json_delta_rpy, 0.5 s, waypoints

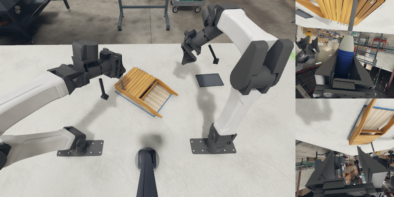R 447 -198 937, 19 62 -76, -96 29 -1, 70. L 356 116 954, 76 -50 -41, 54 84 -2, 37. Camera -90 -1 1392, 55 -1 -84, -2 -100 0

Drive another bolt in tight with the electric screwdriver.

{"right": {"position": {"x": -0.6, "y": 1.2, "z": -0.2}, "rotation": {"roll": -0.4, "pitch": -0.5, "yaw": -0.5}}, "left": {"position": {"x": 0.0, "y": 0.1, "z": 0.0}, "grip": 0.36}}
